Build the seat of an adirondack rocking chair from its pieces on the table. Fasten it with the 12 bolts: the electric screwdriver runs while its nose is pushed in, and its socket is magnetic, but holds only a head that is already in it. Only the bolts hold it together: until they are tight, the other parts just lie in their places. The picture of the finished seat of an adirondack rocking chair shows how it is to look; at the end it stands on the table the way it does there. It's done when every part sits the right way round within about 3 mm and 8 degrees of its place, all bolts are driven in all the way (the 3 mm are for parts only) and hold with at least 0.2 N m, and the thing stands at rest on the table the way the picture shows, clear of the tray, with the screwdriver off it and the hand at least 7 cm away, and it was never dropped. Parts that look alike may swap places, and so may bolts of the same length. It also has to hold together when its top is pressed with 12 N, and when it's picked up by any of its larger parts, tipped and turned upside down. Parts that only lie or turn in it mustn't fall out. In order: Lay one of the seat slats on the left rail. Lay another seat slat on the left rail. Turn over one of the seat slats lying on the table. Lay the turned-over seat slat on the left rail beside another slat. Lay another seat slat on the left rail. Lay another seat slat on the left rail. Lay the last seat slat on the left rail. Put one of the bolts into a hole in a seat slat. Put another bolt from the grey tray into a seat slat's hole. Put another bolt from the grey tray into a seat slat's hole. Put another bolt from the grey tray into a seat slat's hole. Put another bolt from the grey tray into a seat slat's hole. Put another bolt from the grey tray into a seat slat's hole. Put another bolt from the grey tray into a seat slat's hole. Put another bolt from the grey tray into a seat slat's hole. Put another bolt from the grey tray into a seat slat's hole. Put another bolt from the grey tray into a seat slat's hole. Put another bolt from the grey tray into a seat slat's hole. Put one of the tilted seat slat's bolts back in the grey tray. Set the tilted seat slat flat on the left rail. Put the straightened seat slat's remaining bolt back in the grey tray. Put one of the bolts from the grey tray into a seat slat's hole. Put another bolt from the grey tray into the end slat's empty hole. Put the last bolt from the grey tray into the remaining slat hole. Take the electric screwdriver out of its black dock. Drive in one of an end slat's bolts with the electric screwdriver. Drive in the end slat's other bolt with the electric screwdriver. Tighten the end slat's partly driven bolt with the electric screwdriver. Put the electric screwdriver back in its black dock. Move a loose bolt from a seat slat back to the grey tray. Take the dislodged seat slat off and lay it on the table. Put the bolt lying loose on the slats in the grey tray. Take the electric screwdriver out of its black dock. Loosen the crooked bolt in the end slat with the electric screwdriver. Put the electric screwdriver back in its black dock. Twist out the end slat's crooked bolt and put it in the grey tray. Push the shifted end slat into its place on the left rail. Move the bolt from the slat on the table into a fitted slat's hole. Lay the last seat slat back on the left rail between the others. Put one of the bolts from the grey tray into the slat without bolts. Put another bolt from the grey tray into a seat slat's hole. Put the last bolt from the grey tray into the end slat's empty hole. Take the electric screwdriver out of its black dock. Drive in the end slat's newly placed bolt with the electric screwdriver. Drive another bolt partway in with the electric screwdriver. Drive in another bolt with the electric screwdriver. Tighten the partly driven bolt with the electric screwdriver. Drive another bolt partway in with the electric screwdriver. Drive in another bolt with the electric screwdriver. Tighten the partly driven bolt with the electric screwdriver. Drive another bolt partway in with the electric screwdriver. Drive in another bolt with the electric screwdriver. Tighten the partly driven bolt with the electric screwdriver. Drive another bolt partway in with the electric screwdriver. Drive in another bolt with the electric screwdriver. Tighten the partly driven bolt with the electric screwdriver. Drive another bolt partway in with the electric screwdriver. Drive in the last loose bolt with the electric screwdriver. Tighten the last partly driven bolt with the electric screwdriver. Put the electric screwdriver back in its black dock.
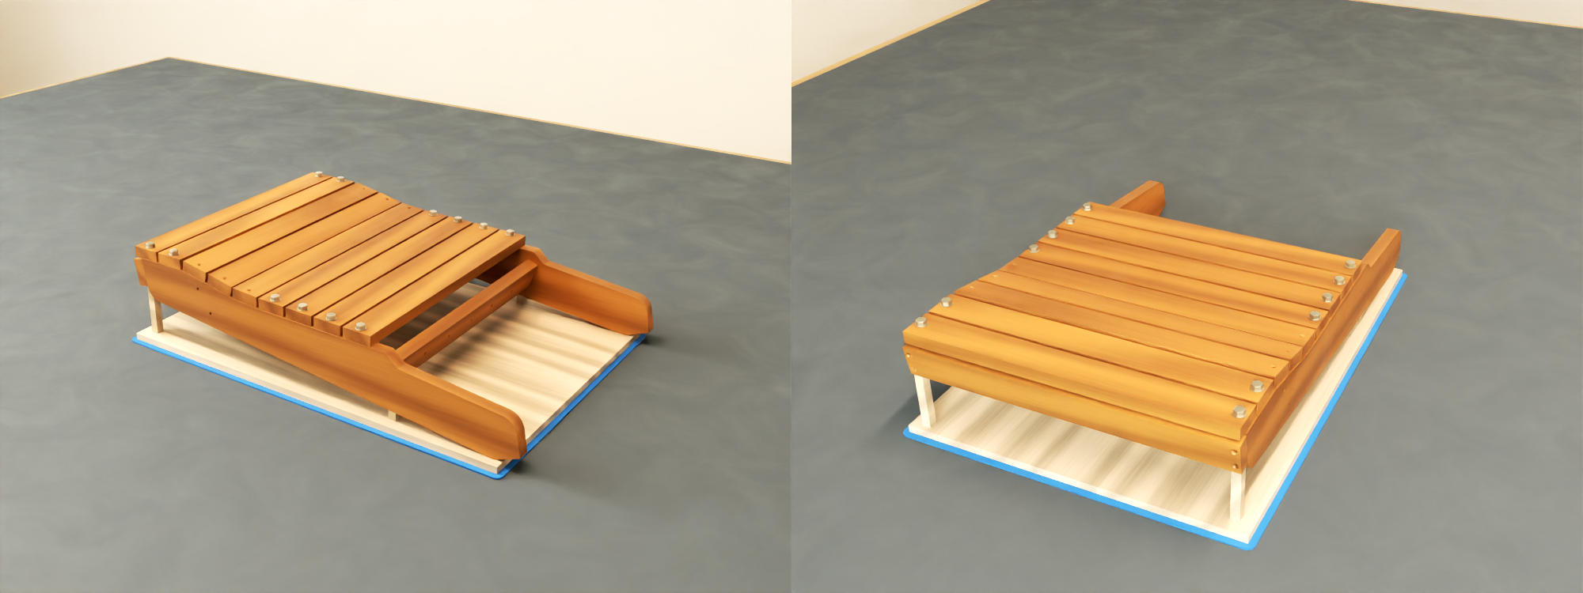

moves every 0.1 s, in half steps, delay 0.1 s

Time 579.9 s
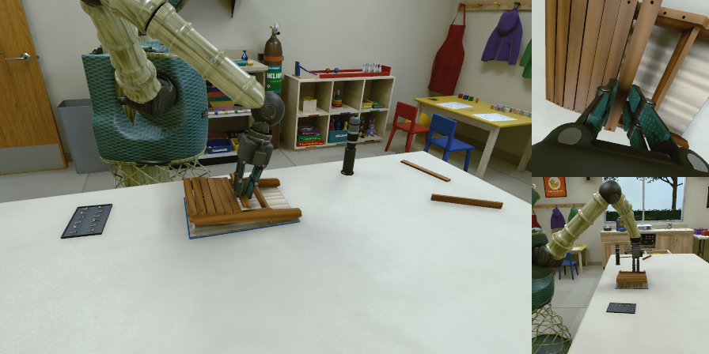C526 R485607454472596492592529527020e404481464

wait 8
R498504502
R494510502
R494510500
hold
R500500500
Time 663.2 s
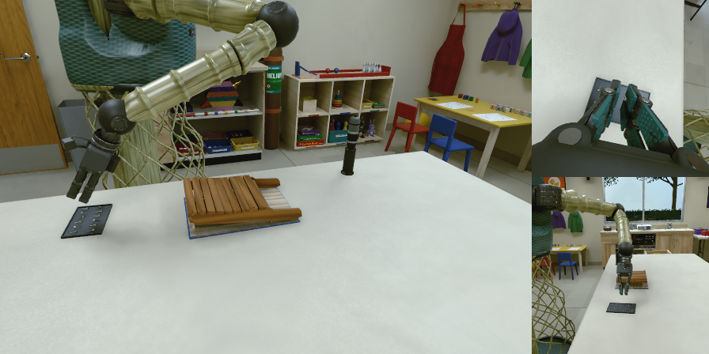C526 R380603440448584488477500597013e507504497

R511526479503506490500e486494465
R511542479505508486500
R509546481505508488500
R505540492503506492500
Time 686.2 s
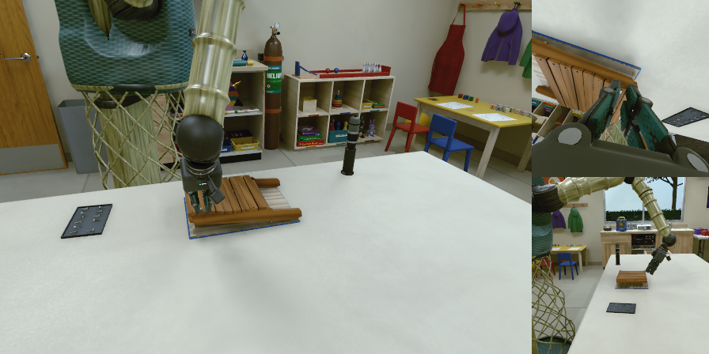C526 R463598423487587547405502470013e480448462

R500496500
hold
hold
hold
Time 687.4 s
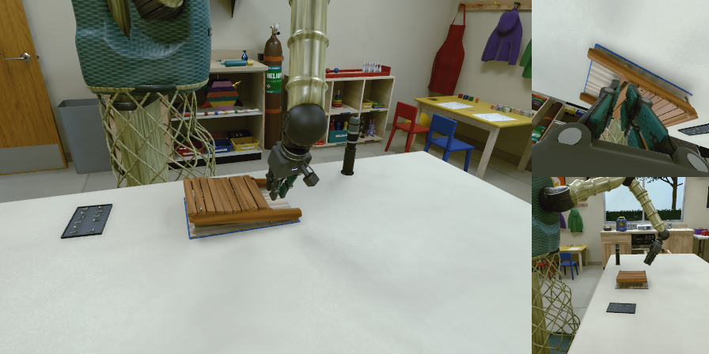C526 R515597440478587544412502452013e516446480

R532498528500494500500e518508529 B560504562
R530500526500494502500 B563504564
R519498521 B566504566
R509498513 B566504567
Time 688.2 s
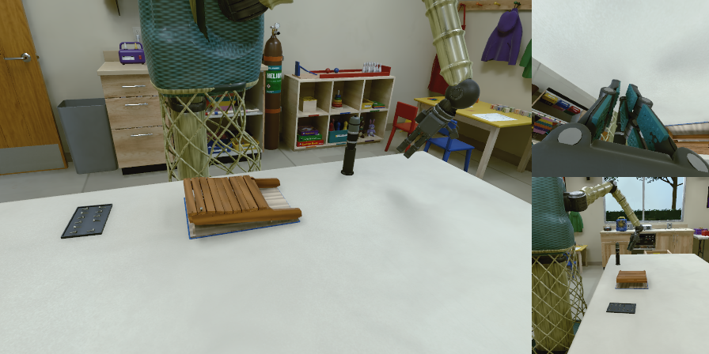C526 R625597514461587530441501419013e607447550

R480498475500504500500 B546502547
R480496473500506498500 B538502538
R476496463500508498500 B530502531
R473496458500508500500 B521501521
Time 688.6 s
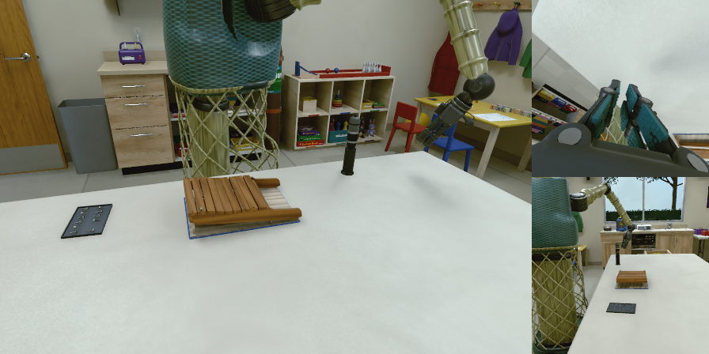C526 R650597540458587526449501414013e632447577

R471496448502508500500 B511501510
R470496444502508498500 B503501502
R471496448500508498500e498500464 B500501496
R475498457500508500500 B500501490
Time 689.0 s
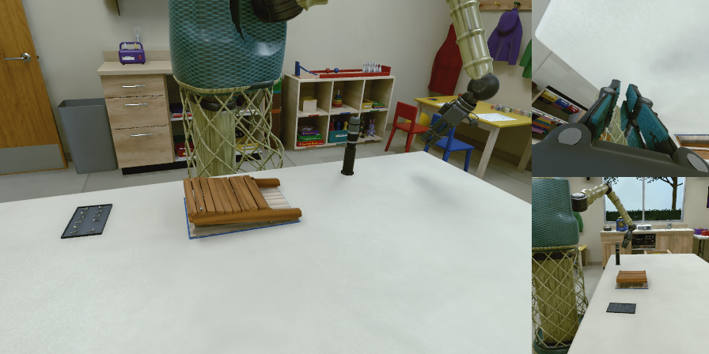C526 R650597535459587528446502416013e638446577

R482500465500506500500 B499501484
R482500469500506500500 B499501479
R478498465500506500500 B500501473
R478498467500504500500 B500501467
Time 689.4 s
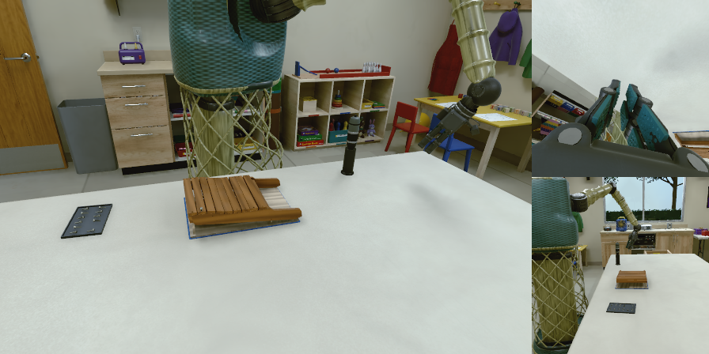C526 R643597521462587531439501421013e635446563

R480498471500504500500 B499501462
R480498473500506500500e497504482 B500501457
R478498473 B500501453
R479500477500504500500 B500501447
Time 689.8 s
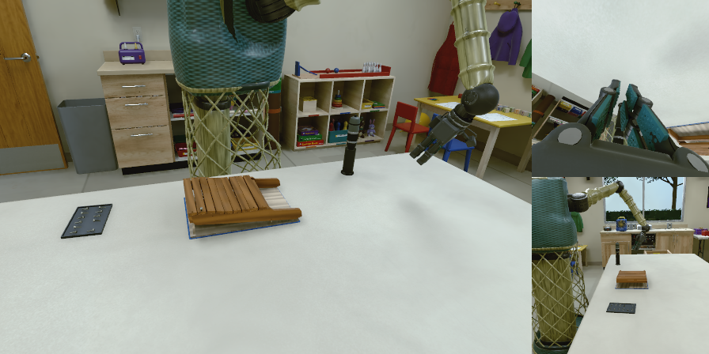C526 R623596492467587537427502432013e626447540

R479498479500506500500 B500501443
R477498479 B500501439
R477498483498504500500 B501501435
R479498485498504500500 B501501432
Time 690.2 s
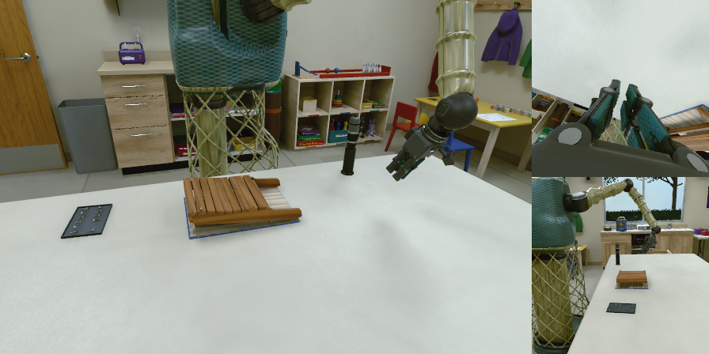C526 R592597464476587543414501449013e608447511

R481498487500504500500 B500501428
R479498489 B500501426
R479498491500502500500 B501501423
R484498495500502500500 B501501420
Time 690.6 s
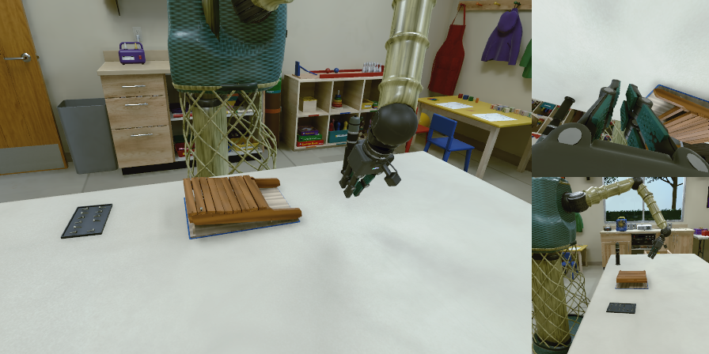C526 R557597441485587547405501468013e579447481

R486498497500502500500 B501501418
R484498499498504500500 B501501416
R486498501 B501501415
R490498503 B501501414
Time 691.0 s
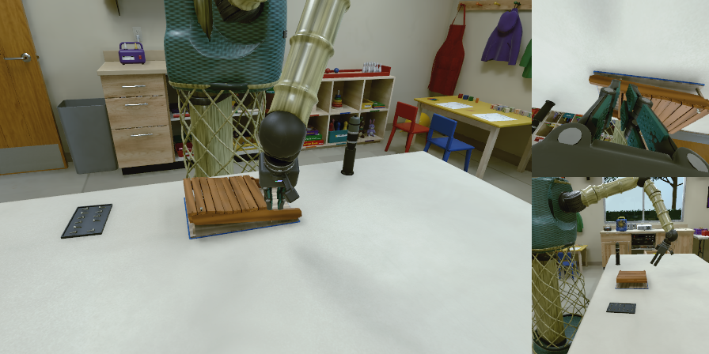C526 R500597424500587549400501498013e540447458

R492496502e500506496 B501501413
R494496502 B501501413
B501501414
B501501414
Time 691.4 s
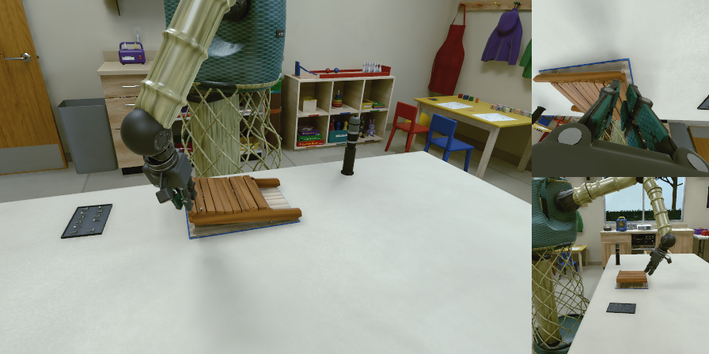C526 R453596422511587548402501520013e495447445

R502498504 B501501414
R504498504 B501501416
R508498502 B501501417
R512498499 B501501420
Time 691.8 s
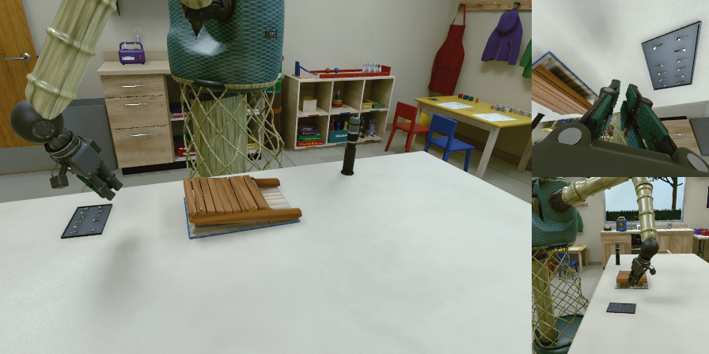C526 R402597434523587544411501545013e449446445

R512498499500498500500 B501502421
R514498497 B501502425
R516498495500498500500 B502502427
R520498493 B502502430
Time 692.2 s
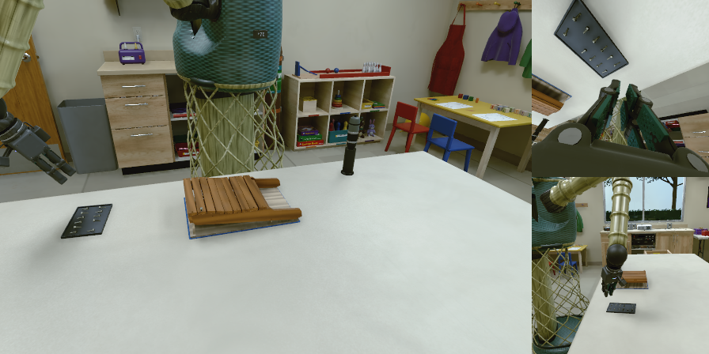C526 R358597457534587536425501566013e409446455

R519500491500498500500 B501502433
R517500491498496500500 B501502438
R519498487498496500500 B502502443
R523498481500496500500 B502502447
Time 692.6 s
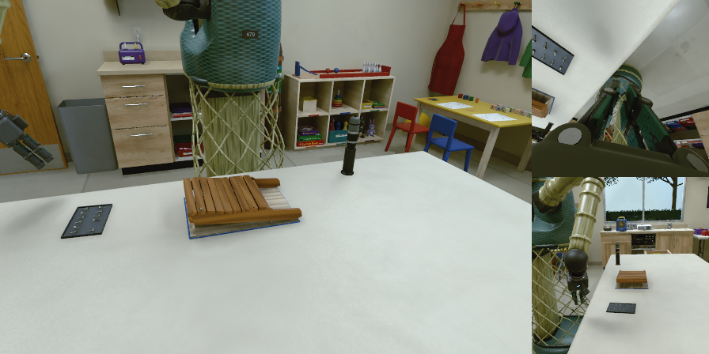C526 R331596479539587530438502578013e379446470

R521500481502496502500 B501502449
R517502483500496500500 B501502455
R517500483500496500500 B501502460
R519500477500496500500e523506487 B501502465
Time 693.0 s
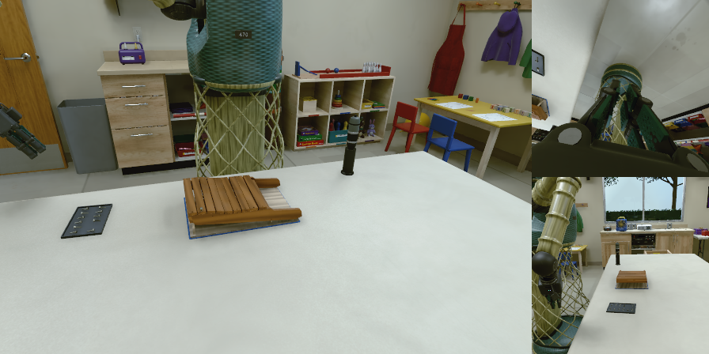C526 R318596494542587526446501584013e361446483

R518502473500496500500 B500502470
R520500473500496500500 B500502476
R522498475500494500500 B501502482
R526496472500494500500 B501502487
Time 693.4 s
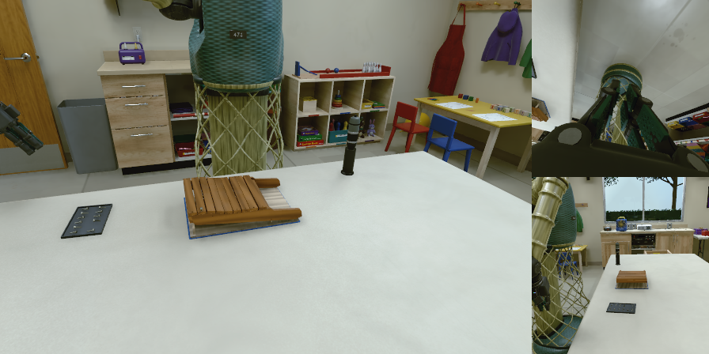C526 R310597503544587523451501587013e353447491

R526498470500494500500 B500502492
R522498473
R519498477500496500500
R515498483500496500500
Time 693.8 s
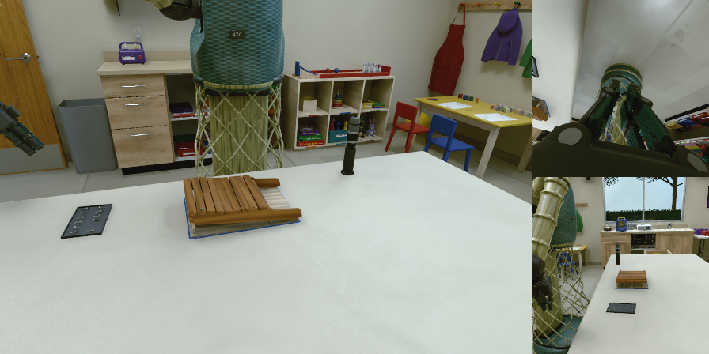C526 R311597501544587524450501587013e354446492

R511500489
hold
R502498500
hold
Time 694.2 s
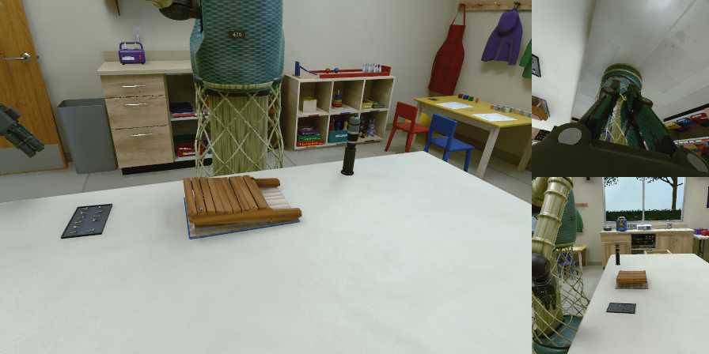C526 R314597498543587525449501586013e356446490

hold
hold
hold
B500500500
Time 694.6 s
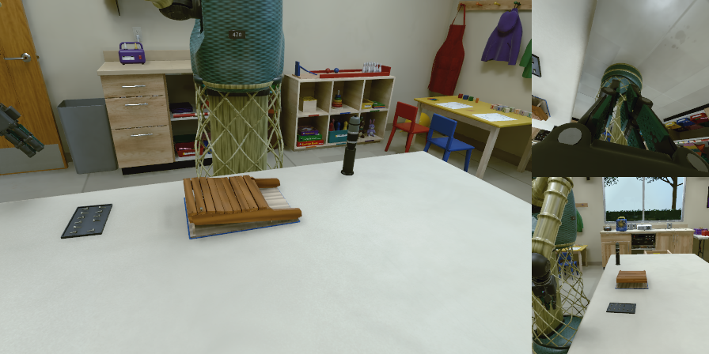C526 R314597498543587524449501586013e356446490

hold
hold
R502498500500500500503
R511500491498496500503
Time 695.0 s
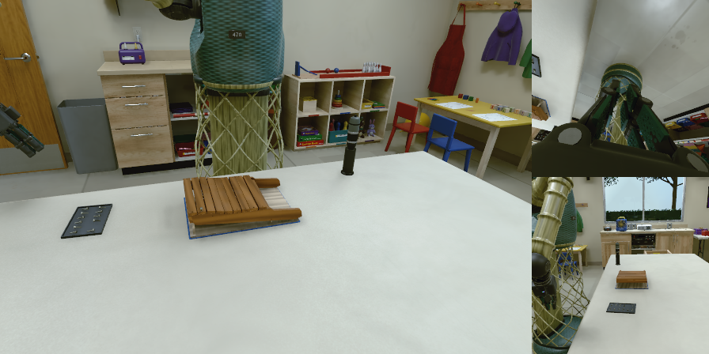C526 R314597498543587524449501586013e356446490

R527504476494490498503
R540504461488476493496
R549504451477460487500
R553506447469448486500
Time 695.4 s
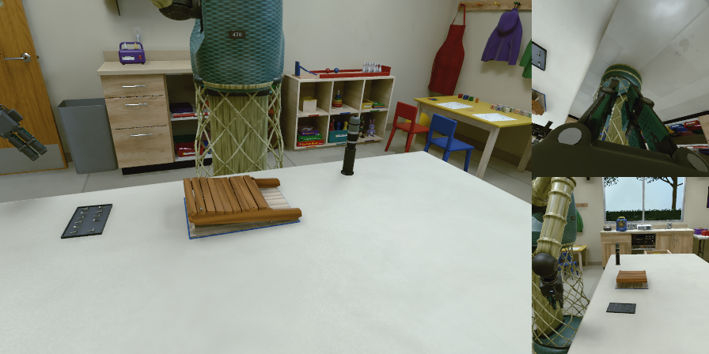C526 R320598492543587524438509578012e357445490

R551508451467442486500e489480513
R553506453465442486500
R553506451465442486500
R551506451467442486500e483492515
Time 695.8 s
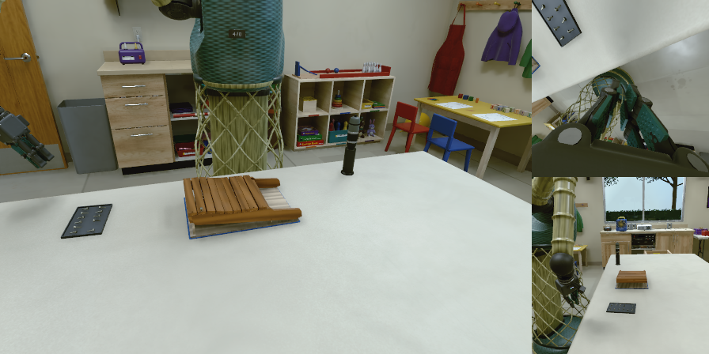C526 R331599481543588521414533540012e354441493

R551504451467442486500
R553506451465442486500
R551506451465442488500e481500511
R551506451465440488500
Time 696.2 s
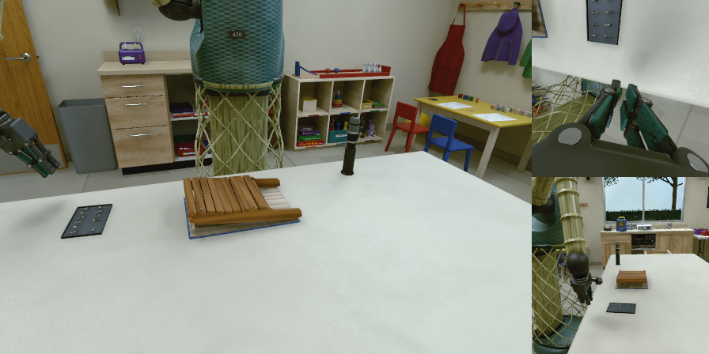C526 R342601470543588518411546490012e350440496

R553506451465440488500
R553508451465442490500
R551506453465442490500
R551506451465442490500
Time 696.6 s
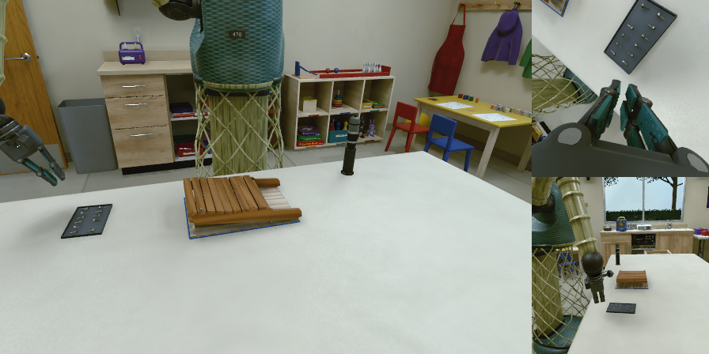C526 R352603460543589515427544447012e346441498

R549506449465442492500e490518501
R549506449465440492500
R553504451465440492500
R551506453467442492500
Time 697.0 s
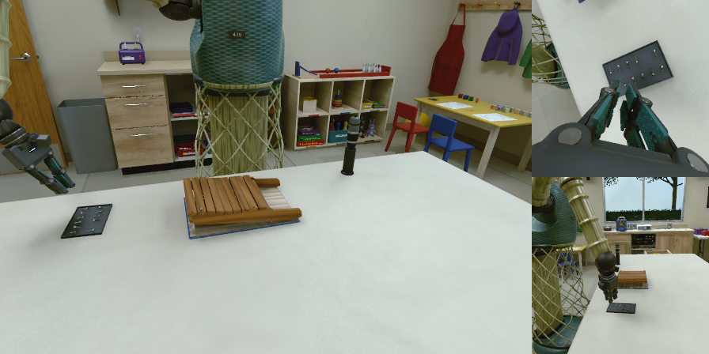C526 R363604449543589512463530412012e344446498

R549506453467442492500
R551516453468444494500
R551530453470450496500
R540538463480466497500e509546479
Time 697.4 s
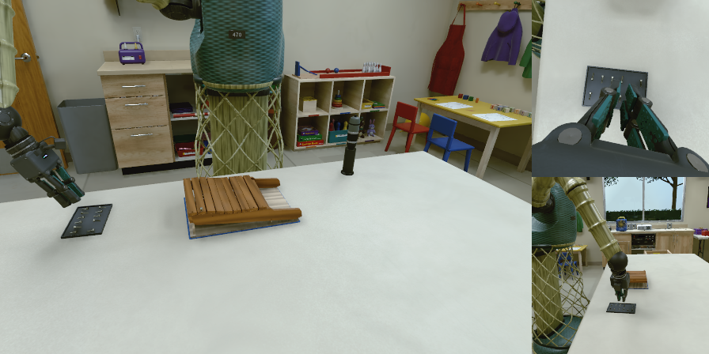C526 R373606439543590510506508400012e342452497

R521542481490486499500
R508532496496496498500
hold
hold
